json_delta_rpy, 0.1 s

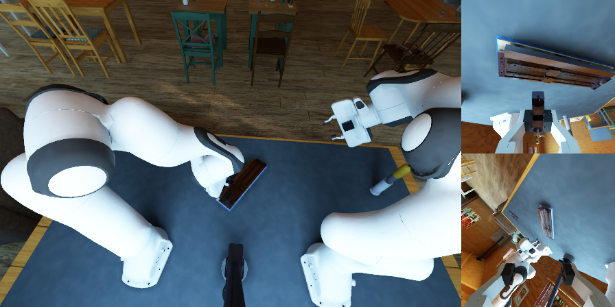R 530 -370 282, 0 77 -64, -58 -52 -63, 58. L 325 58 129, -1 -42 -91, 96 -26 11, 12. Camera -87 7 904, 58 5 -81, 9 -100 0

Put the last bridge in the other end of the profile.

{"right": {"position": {"x": -1.1, "y": -15.1, "z": 0.1}, "rotation": {"roll": -2.4, "pitch": 0.4, "yaw": -0.4}}, "left": {"position": {"x": -8.8, "y": 0.1, "z": -6.1}, "rotation": {"roll": 3.2, "pitch": -0.7, "yaw": -2.6}, "grip": 0.00}}
